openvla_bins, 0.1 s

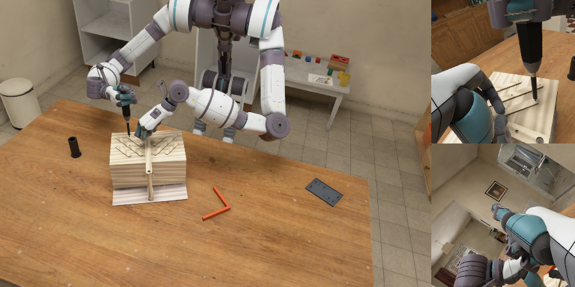R -289 -194 1361, 100 -3 4, 5 61 -79, 0, tips 84 117 98, 32 50 82, 7 44 70. L -297 -33 1448, -28 61 74, 61 -49 63, 0, tips 24 -46 133, 27 -70 135, 9 -55 92. Base. Camera 1150, 8 -75 -65

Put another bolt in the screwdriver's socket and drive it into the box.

128 128 128 128 128 128 0 128 128 128 128 128 128 128 128 128 128 128 128 128 128 128 0 128 128 128 128 128 128 128 128 128 128 128 128
